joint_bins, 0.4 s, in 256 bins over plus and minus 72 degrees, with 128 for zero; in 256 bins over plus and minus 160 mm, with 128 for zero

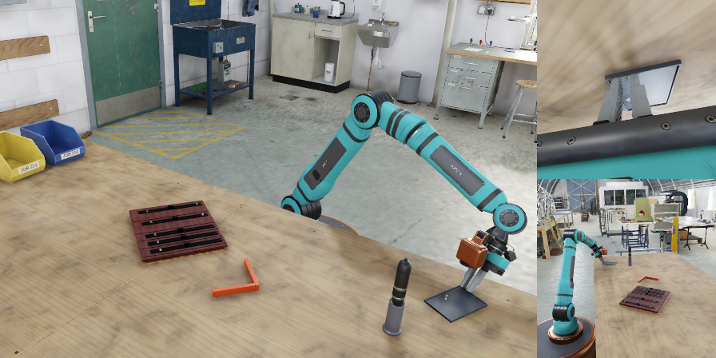R joints -73 25 88 -31 73 111, 409 727 22, 45 -23 -86, 46 89 0, 12. Base. Camera 1671 808 858, -77 -47 -43, -54 84 5

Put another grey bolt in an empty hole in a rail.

124 130 129 113 134 136 29 128 128 128
